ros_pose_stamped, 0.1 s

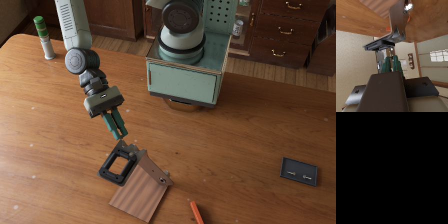R 417 -96 246, 57 65 -51, -76 65 -2, 11. Camera 923 170 1002, -62 -16 -77, -26 96 1
pose: {position: {x: 0.4172, y: -0.0964, z: 0.2461}, orientation: {x: -0.368, y: 0.787, z: 0.199, w: 0.453}}
gripper: {position: 0.0107}

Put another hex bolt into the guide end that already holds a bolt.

pose: {position: {x: 0.4230, y: -0.0947, z: 0.2451}, orientation: {x: -0.368, y: 0.787, z: 0.199, w: 0.453}}
gripper: {position: 0.0000}
